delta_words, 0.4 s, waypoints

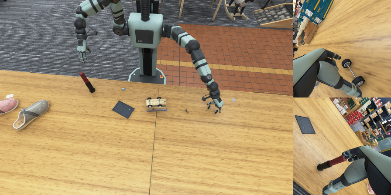R -420 696 724, 0 100 0, -12 0 -99, 81, tips 13 -10 103, 18 89 104, 3 89 105, -11 90 102. L 490 942 437, 0 100 1, -76 -1 65, 60, tips 12 10 103, 12 -89 104, 5 -36 62, -8 -34 55. Base. Camera 983, -1 87 49, 100 1 0

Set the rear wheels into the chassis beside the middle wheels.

R right 0 L down 20 away 1 tipnear 1t500500500i500499500m500500500r500500499 B500500500
